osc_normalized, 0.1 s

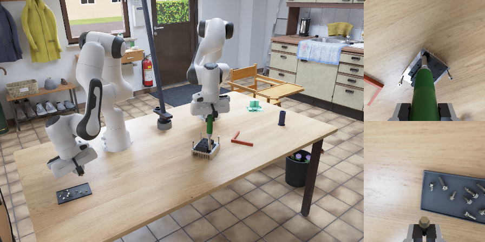R 363 -660 103, 5 22 -97, -2 -98 -22, 4. L 495 -9 237, -1 -1 -100, -42 -91 1, 30. Camera 1548 -870 845, -76 50 -41, 56 83 -3

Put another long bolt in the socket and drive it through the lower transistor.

[0.076, 0.115, 0.039, 0.100, -0.065, 0.118, 0.89, -0.001, -0.002, -0.009, 0.000, 0.000, 0.000, 1.00]
